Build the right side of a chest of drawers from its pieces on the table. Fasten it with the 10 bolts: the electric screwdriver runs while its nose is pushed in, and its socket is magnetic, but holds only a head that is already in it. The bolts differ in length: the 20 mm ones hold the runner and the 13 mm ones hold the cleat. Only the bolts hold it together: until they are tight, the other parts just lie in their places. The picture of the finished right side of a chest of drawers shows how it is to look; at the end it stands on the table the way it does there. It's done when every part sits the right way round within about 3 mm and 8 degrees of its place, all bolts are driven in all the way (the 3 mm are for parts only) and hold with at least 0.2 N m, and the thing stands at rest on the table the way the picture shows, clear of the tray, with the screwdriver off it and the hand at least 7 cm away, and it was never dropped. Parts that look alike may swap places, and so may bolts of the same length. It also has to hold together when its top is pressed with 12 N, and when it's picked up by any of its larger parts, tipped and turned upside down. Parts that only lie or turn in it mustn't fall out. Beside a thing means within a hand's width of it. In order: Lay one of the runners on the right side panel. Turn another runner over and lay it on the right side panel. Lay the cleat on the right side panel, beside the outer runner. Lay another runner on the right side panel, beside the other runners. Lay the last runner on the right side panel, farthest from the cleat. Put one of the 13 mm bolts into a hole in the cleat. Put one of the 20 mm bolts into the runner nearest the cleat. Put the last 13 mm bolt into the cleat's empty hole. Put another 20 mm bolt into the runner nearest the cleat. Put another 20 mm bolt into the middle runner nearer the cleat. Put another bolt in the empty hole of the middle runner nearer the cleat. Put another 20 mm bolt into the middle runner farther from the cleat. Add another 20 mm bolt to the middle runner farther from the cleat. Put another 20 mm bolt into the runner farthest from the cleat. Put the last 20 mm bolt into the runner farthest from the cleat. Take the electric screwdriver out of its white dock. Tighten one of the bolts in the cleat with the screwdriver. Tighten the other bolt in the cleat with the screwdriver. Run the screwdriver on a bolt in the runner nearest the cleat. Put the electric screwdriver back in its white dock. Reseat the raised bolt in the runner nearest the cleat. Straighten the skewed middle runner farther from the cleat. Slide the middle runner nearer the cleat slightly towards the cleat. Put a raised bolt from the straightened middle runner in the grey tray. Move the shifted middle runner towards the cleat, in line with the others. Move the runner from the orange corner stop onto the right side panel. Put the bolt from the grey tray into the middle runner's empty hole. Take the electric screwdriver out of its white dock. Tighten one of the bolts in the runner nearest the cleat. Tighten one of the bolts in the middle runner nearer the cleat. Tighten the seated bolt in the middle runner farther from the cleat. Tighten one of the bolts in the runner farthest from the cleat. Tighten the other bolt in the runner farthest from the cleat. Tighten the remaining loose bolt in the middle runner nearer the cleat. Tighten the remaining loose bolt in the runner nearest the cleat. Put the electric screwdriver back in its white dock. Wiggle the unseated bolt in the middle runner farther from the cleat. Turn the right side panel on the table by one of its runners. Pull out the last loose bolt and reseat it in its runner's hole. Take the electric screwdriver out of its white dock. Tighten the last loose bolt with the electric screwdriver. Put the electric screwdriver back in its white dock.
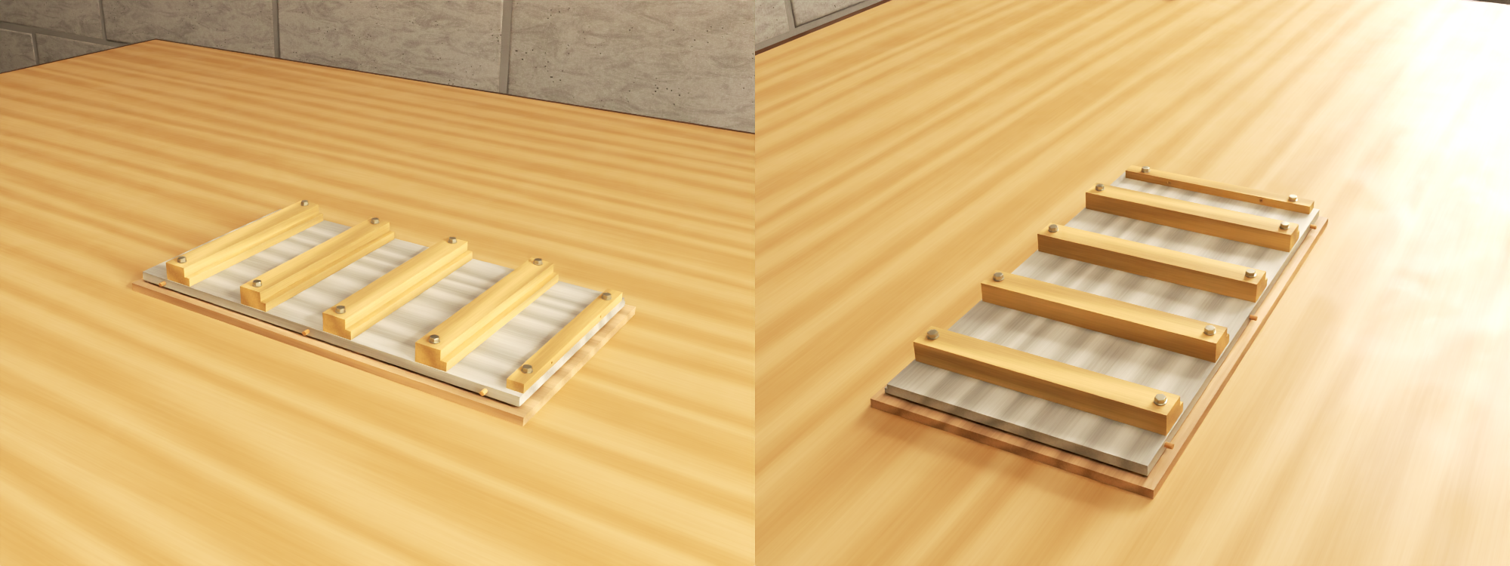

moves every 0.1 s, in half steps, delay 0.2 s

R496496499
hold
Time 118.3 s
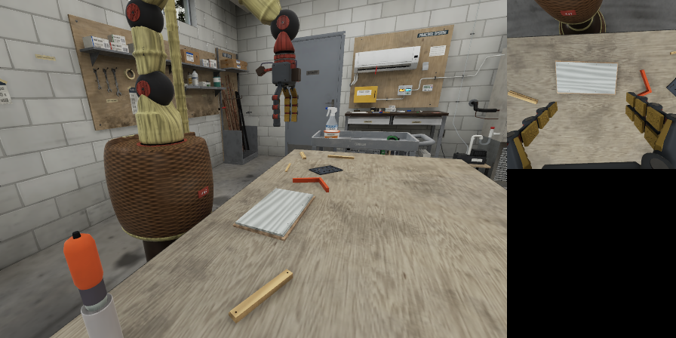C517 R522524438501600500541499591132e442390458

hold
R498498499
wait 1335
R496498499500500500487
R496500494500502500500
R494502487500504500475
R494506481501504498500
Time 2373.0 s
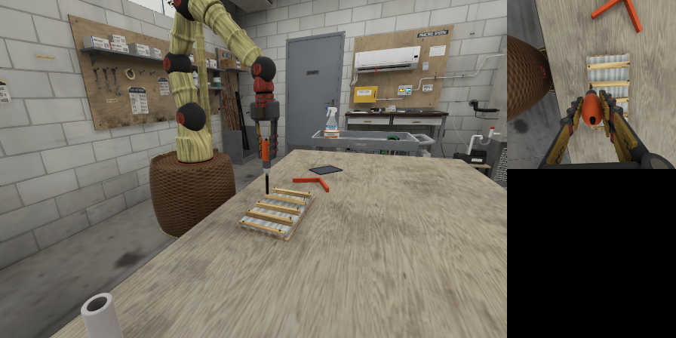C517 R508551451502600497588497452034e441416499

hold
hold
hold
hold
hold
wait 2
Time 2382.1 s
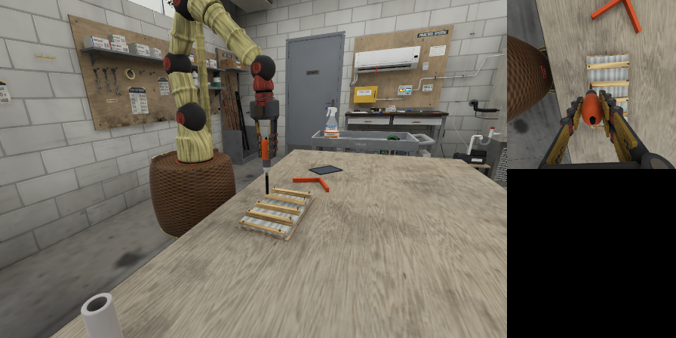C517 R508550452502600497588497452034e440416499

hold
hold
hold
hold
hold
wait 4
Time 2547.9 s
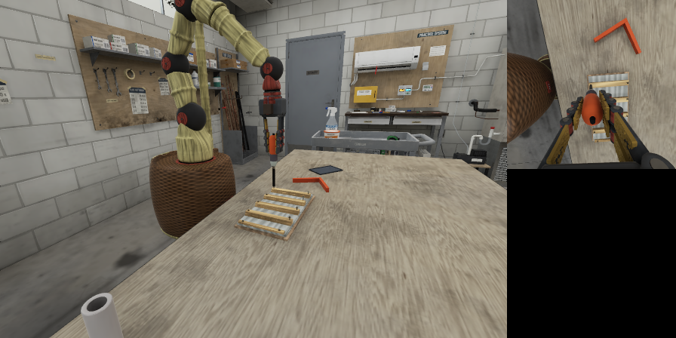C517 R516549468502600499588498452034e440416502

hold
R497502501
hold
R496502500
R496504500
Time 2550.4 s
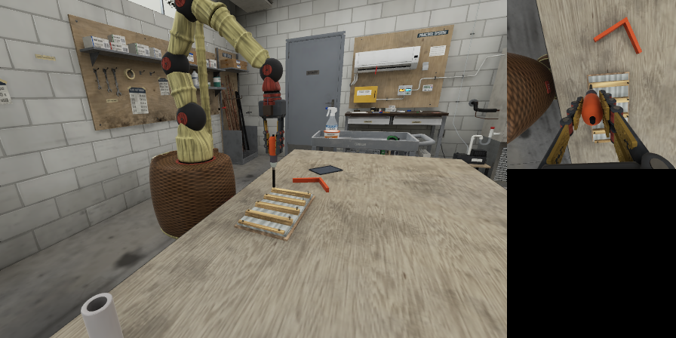C517 R516550468502600499588498452034e440416502

hold
hold
hold
hold
hold
hold
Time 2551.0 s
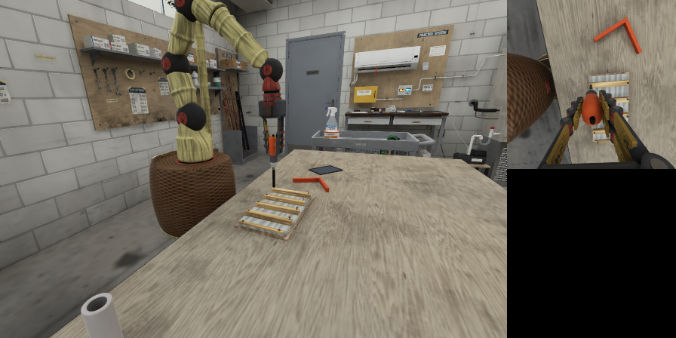C517 R516550468502600499588498452034e440416502

hold
hold
hold
hold
hold
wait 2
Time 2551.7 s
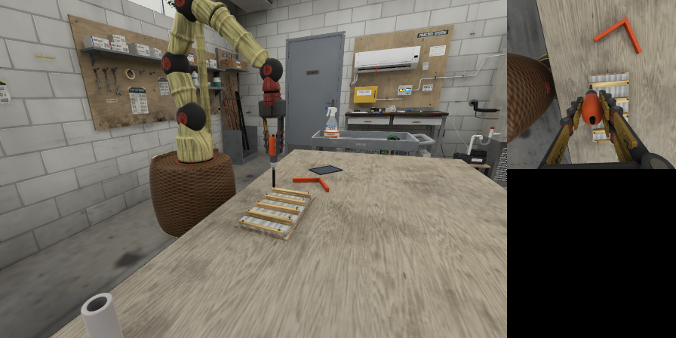C517 R516550468502600499588498452034e440416502

hold
hold
hold
hold
hold
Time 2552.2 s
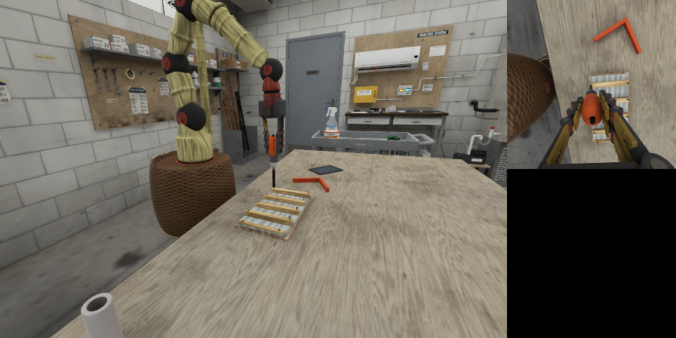C517 R516550468502600499588498452034e440416502

hold
hold
hold
hold
hold
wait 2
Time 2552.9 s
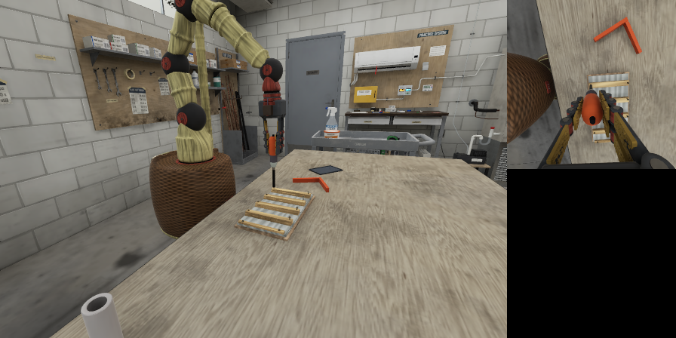C517 R516550468502600499588498452034e440416502

hold
hold
hold
hold
hold
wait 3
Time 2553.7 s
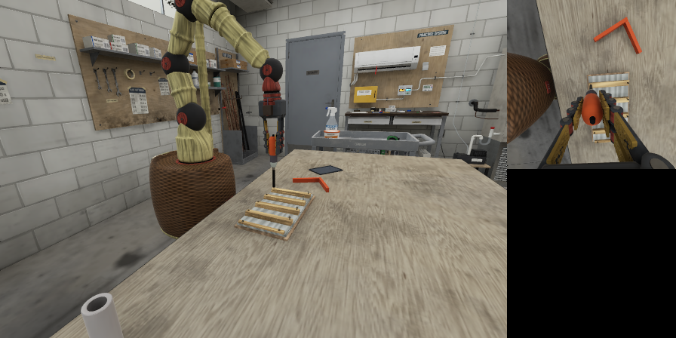C517 R516550468502600499588498452034e440416502

hold
hold
hold
hold
hold
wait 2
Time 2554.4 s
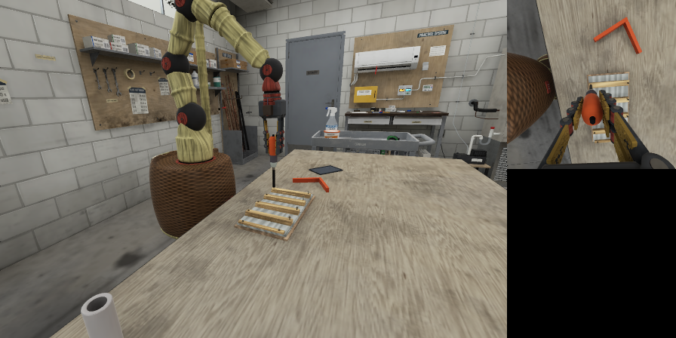C517 R516550468502600499588498452034e440416502

hold
hold
hold
hold
hold
hold
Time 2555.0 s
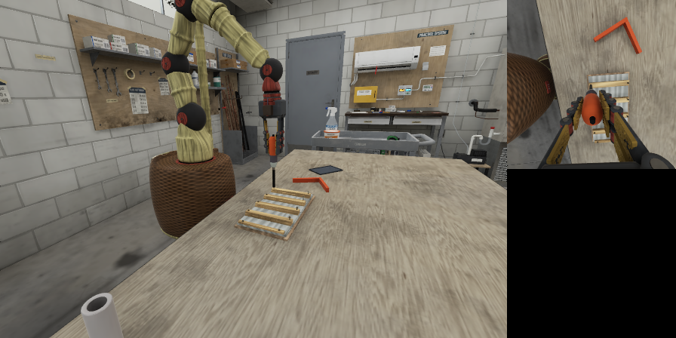C517 R516550468502600499588498452034e440416502

hold
hold
hold
hold
hold
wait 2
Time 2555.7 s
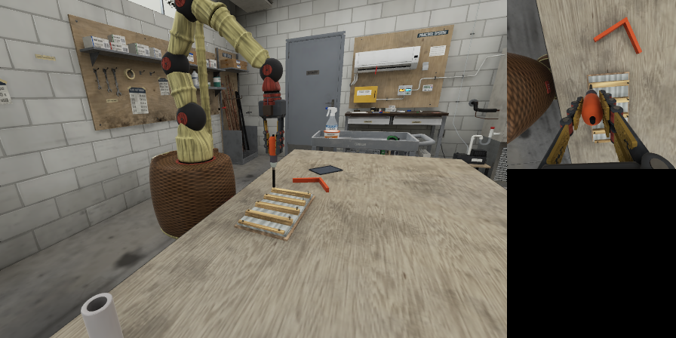C517 R516550468502600499588498452034e440416502

hold
hold
hold
hold
hold
hold
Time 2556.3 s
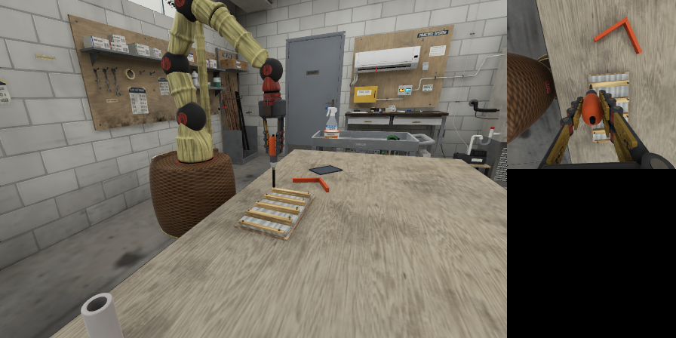C517 R516550468502600499588498452034e440416502

hold
hold
hold
hold
hold
hold
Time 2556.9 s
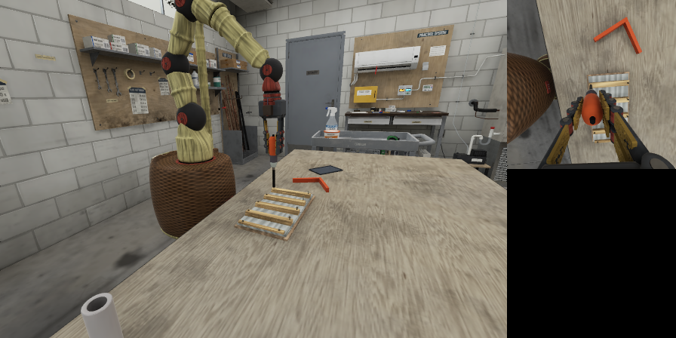C517 R516550468502600499588498452034e440416502

hold
hold
hold
hold
hold
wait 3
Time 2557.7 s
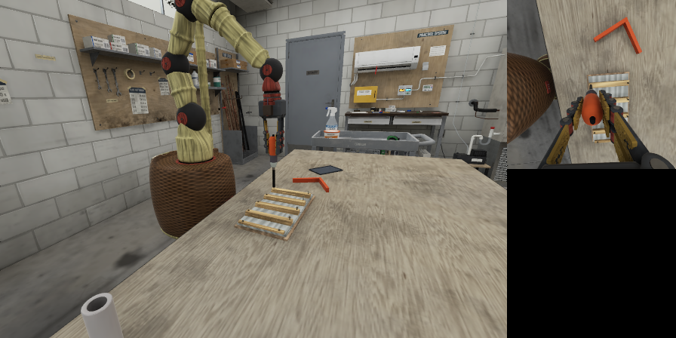C517 R516550468502600499588498452034e440416502

hold
hold
hold
hold
hold
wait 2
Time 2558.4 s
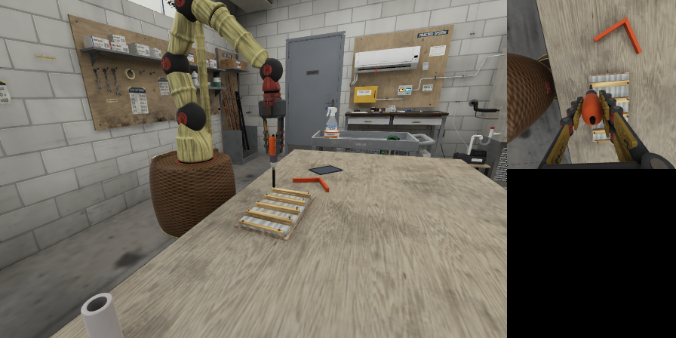C517 R516550468502600499588498452034e440416502

hold
hold
hold
hold
hold
hold
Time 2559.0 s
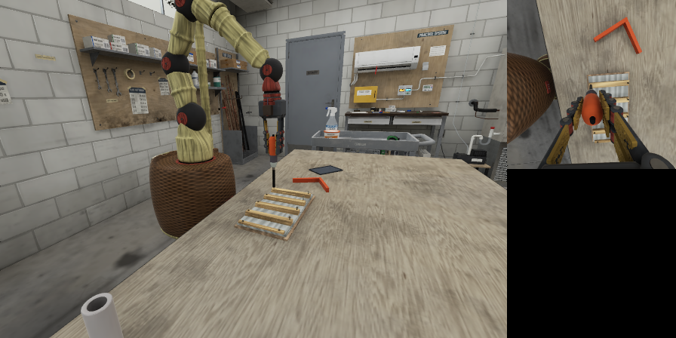C517 R516550468502600499588498452034e440416502

hold
hold
hold
hold
hold
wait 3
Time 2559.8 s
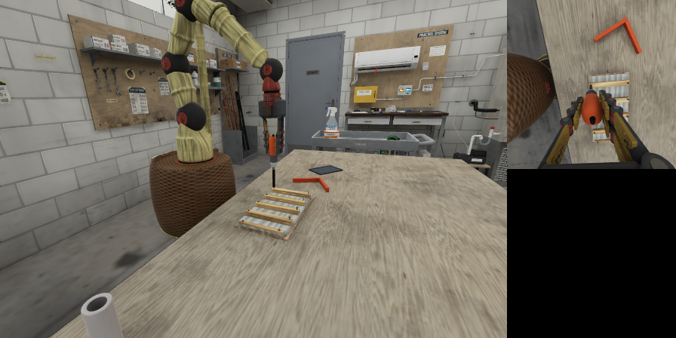C517 R516550468502600499588498452034e440416502

hold
hold
hold
hold
hold
hold
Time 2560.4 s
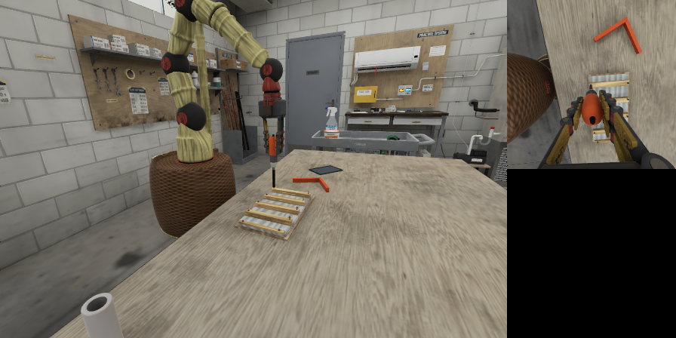C517 R516550468502600499588498452034e440416502

hold
hold
hold
hold
hold
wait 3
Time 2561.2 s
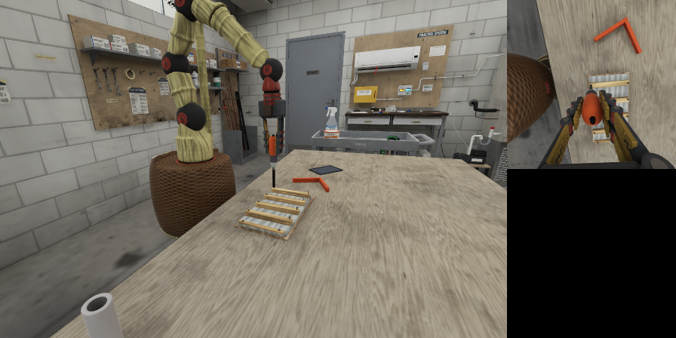C517 R516550468502600499588498452034e440416502

hold
R496502500
hold
hold
hold
hold
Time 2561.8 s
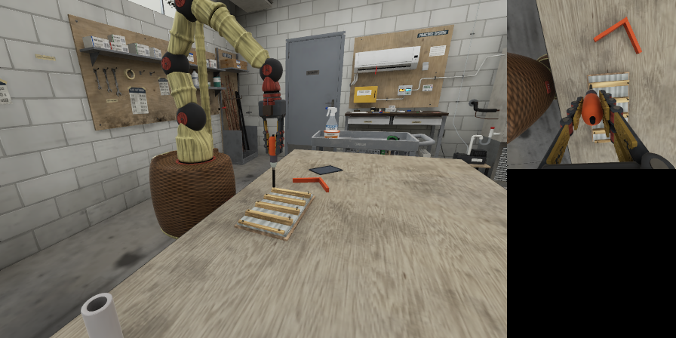C517 R516550468502600498588497452034e440416502

hold
R496504500
hold
hold
hold
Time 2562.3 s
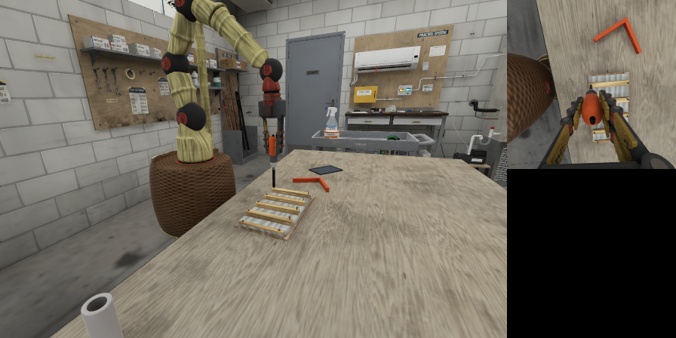C517 R516550468502600498588497452034e440416502

R497504501
hold
R496504500
hold
hold
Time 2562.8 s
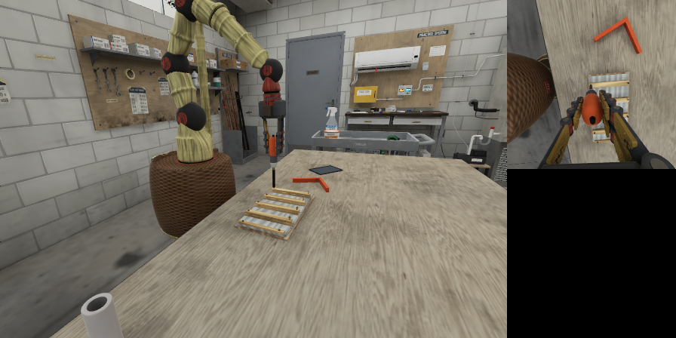C517 R516551468502600498588497452034e440416502

R496504499
R496506500
hold
hold
hold
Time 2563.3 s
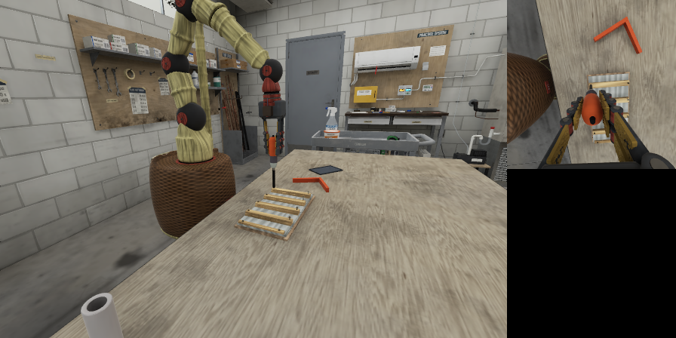C517 R516551468502600499588497452034e441416502

hold
hold
hold
hold
R497504501
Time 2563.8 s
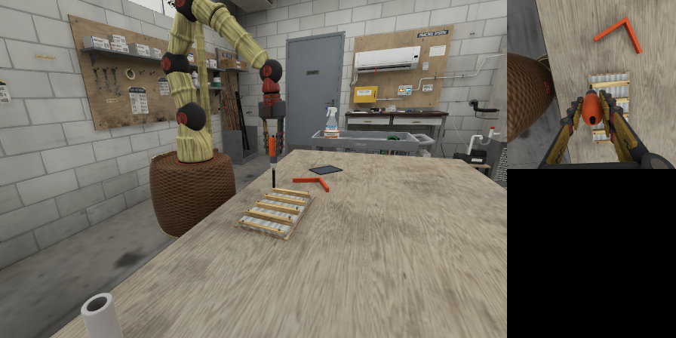C517 R516551468502600498588497452034e440416502

R498504499
hold
R496504500
hold
R496504500
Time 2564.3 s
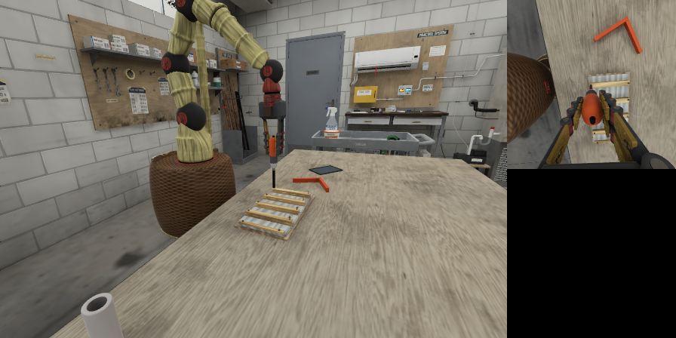C517 R516551468502600498588498452034e441416501

hold
hold
R496504500
hold
R496504500
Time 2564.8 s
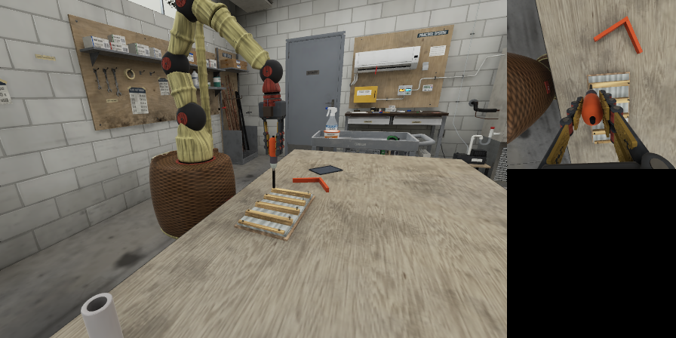C517 R516551468502600498588498452034e441416501

hold
hold
hold
R497504501
hold
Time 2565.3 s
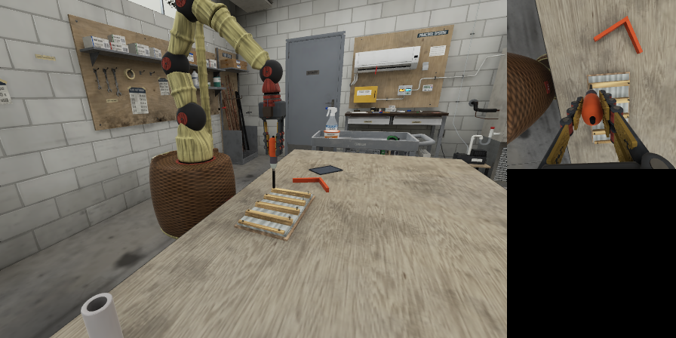C517 R516551468502600498588497452034e441416501

R496506500
hold
hold
hold
hold
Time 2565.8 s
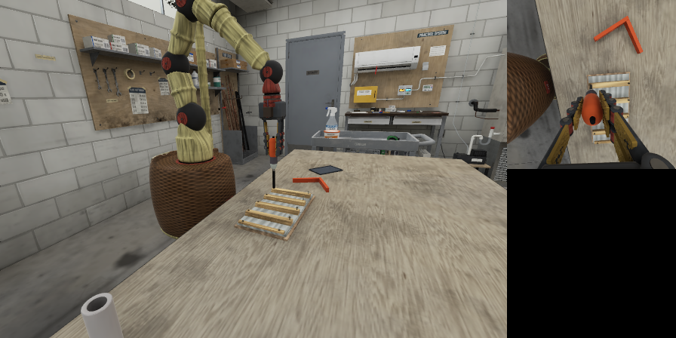C517 R516552468502600498588497452034e441416501

hold
hold
hold
hold
hold
hold
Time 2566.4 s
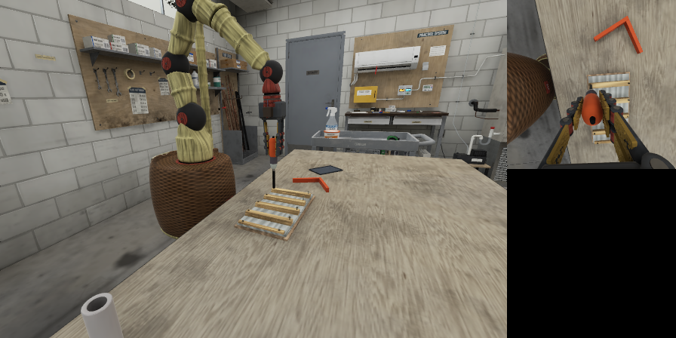C517 R516552468502600498588497452034e441416501

hold
hold
hold
hold
hold
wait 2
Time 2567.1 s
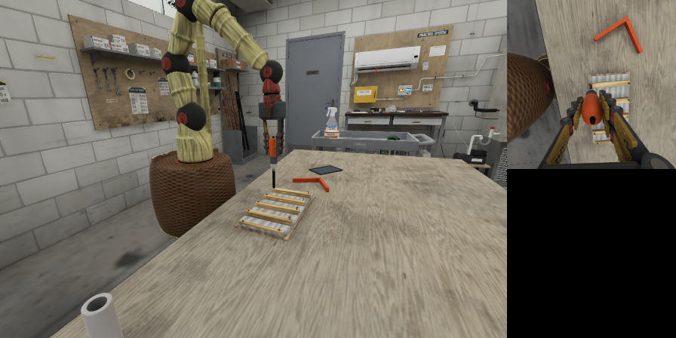C517 R516552468502600498588497452034e441416501

hold
hold
hold
hold
hold
hold
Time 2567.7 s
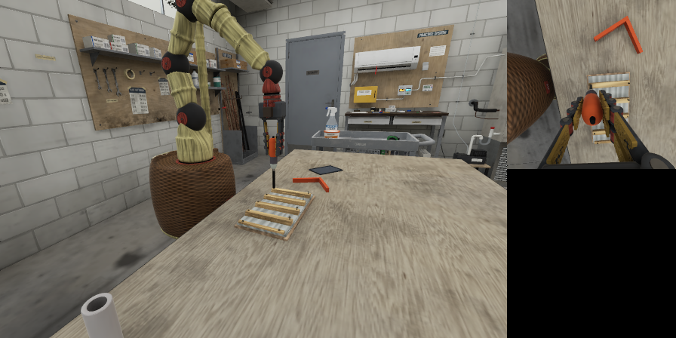C517 R516552468502600498588497452034e441416501

hold
R496500499
R499496497501500503500
R507494494503500508500
R516494491508500514500
R525496486511500521500
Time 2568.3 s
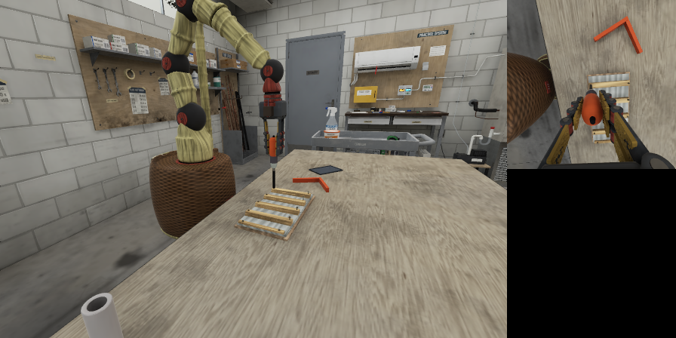C517 R516551467501600499588499452034e441416501

R531498482512500524500
R532502482512500524500
R532502482511500521500
R529502485510500519500
R525502486509500516500
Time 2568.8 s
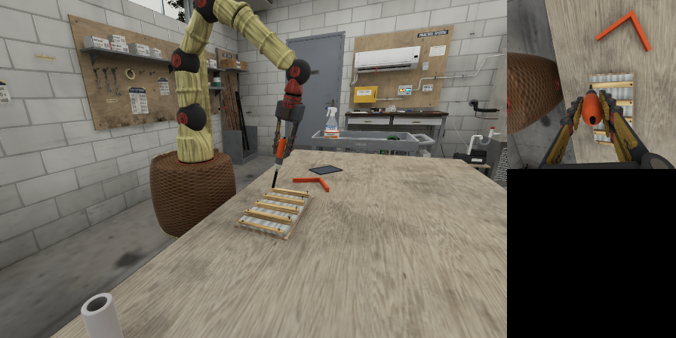C517 R524552464479597510585523453034e461420492

R514498490506500511500
R507490494
R497482497
R497476497497500497500
R503472493493500491500
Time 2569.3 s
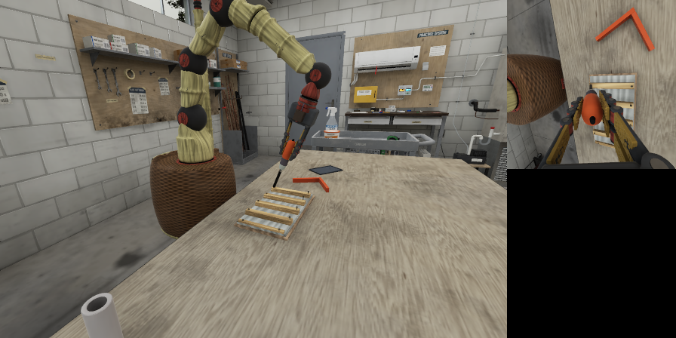C517 R529552461469594516582535455034e474426486

R516472487491500484500
R533474474489500479500
R548480463487500473500
R559484458485500471500
R555488461485500471500
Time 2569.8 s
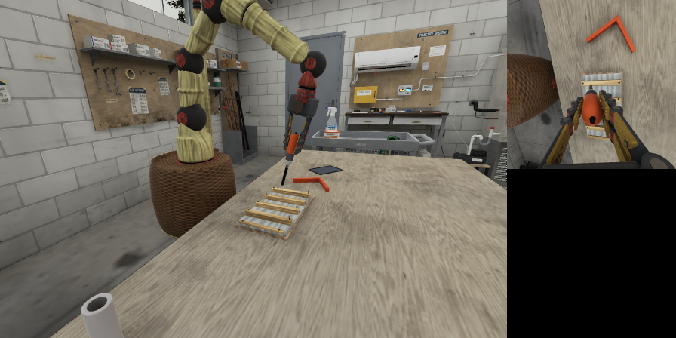C517 R534546457482598508586520453034e467422488

R543496471489500479500
R526502482492500486500
R512506492497500492500
R503504499
hold
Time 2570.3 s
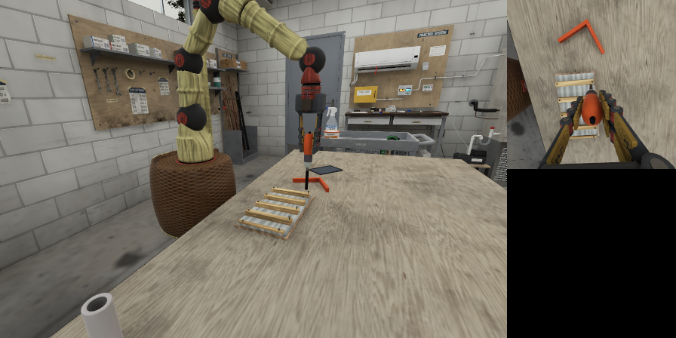C517 R546546449501600499588499452034e465422489

hold
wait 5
R496496499
hold
hold
hold
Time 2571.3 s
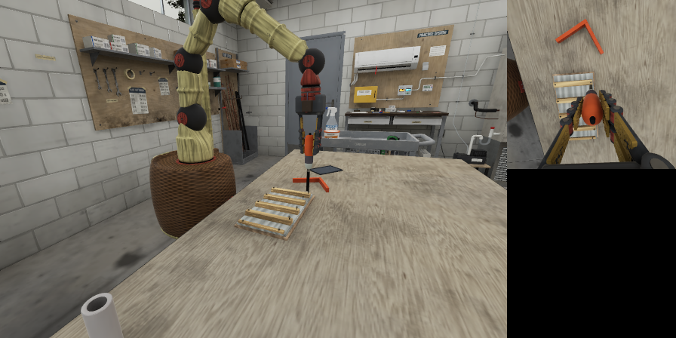C517 R546547449501600499588498452034e465422489

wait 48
R499496502
R502496507
R505496510
R505496510
R502498507
R499500504
R497500501
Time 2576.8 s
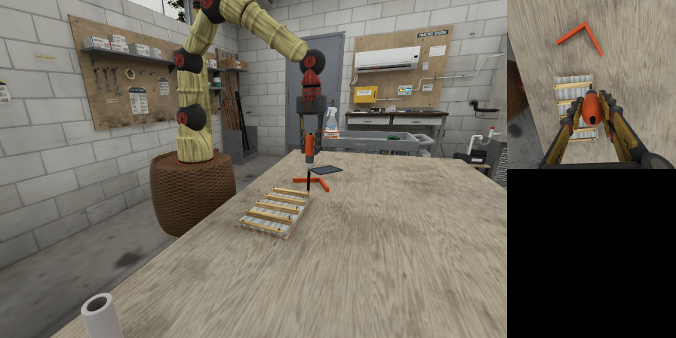C517 R547547451501600499588498452034e466422489

hold
hold
R498496499
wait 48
R496496499
R499498497
hold
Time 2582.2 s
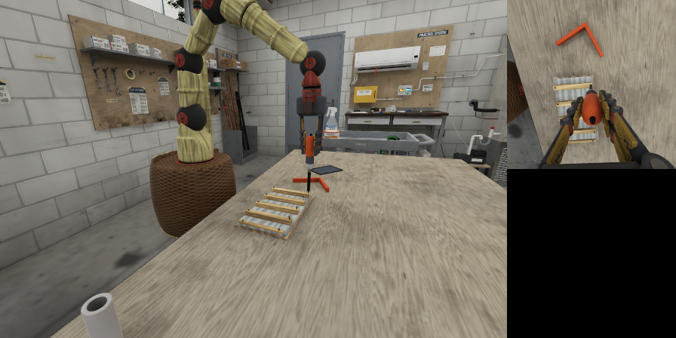C517 R548548452501600499588498452034e467422489

R498498499
hold
hold
R496496499
hold
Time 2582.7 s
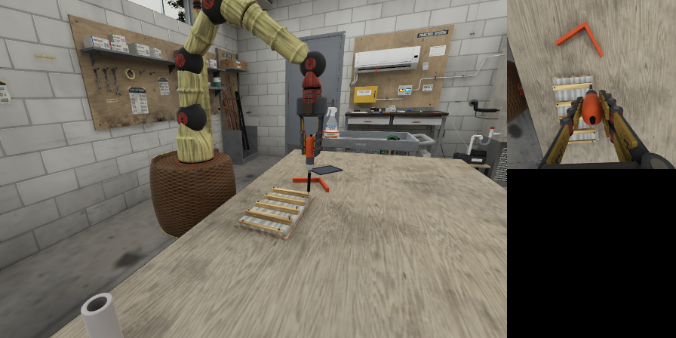C517 R548549452501600499588498452034e467423489

hold
R498496499
hold
hold
hold
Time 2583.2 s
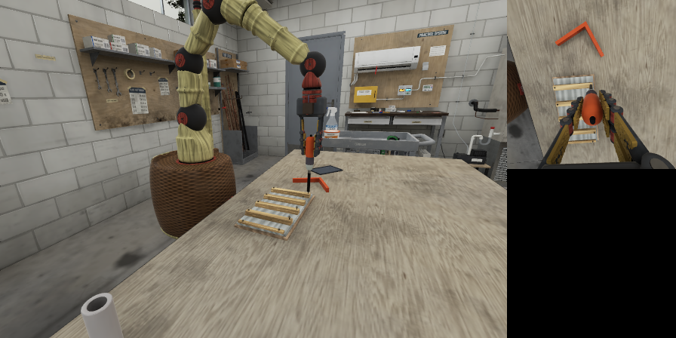C517 R548549452501600499588499452034e467423489

R498494499499500497500
hold
hold
hold
hold
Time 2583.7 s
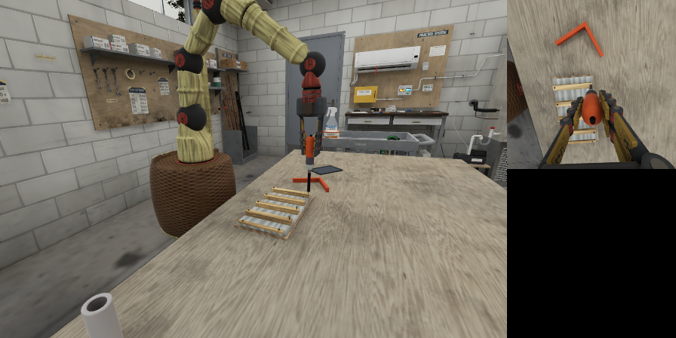C517 R548549452501600499588498452034e467423489

hold
hold
hold
hold
hold
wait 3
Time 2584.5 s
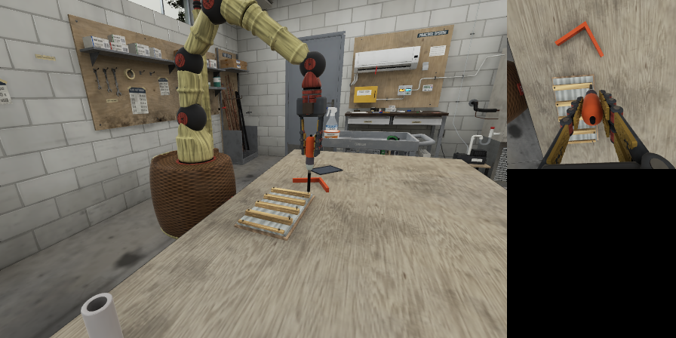C517 R548549452501600499588498452034e467423489

hold
hold
hold
hold
hold
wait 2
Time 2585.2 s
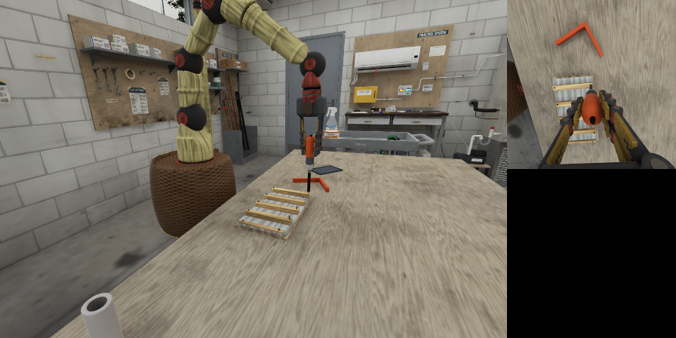C517 R548549452501600499588498452034e467423489

hold
hold
hold
hold
hold
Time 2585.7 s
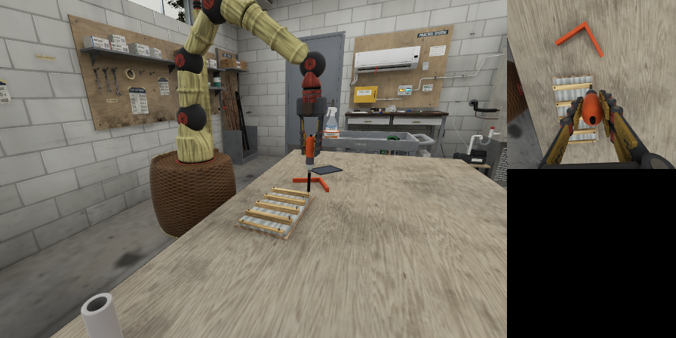C517 R548549452501600499588498452034e467423489

hold
hold
hold
hold
hold
hold
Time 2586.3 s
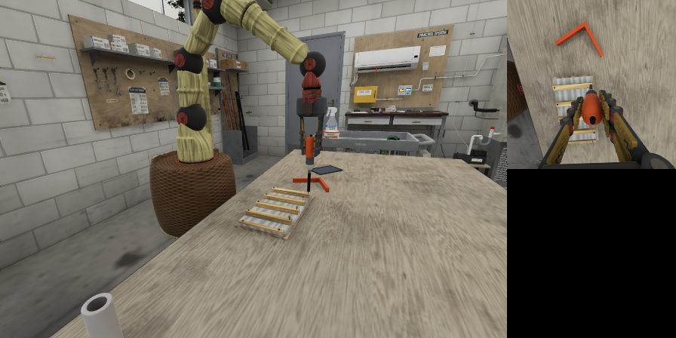C517 R548549452501600499588498452034e467423489

hold
hold
hold
hold
hold
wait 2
